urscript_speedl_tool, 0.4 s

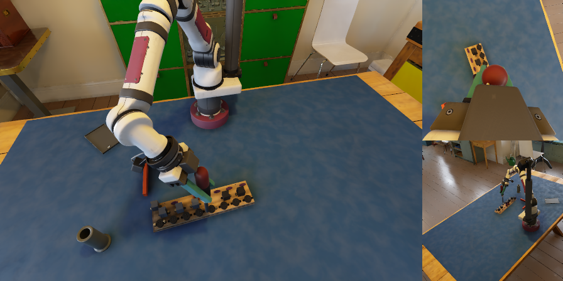R -21 440 210, 50 86 -9, -16 0 -99, 30. Camera 614, -2 77 64, 100 3 0

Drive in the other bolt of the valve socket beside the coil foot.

speedl(in_tool([-0.004, -0.010, 0.003, 0.00, 0.00, 0.00]), a=5)
rq_move(255)
